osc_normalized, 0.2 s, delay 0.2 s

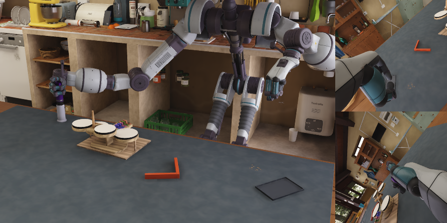R 737 -594 934, 15 99 -3, 99 -15 -5, 0, tips 79 120 97, 32 74 114, 7 69 112. L 690 401 1036, 0 0 -100, -99 17 0, 0, tips 24 -44 134, 27 -72 135, 9 -54 93. Base. Camera 2140 709 1547, -82 -44 -37, -47 88 0

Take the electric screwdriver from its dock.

[0.012, 0.010, -0.005, -0.012, 0.000, 0.001, 1.00, 0.000, 0.000, 0.000, -0.003, -0.008, -0.008, 0.000, -0.006, -0.007, 0.000, 0.000, 0.000, 0.000, 0.000, 0.000, 1.00, 0.000, 0.000, 0.000, 0.000, 0.000, 0.000, 0.000, 0.000, 0.000, 0.000, 0.000, 0.000]
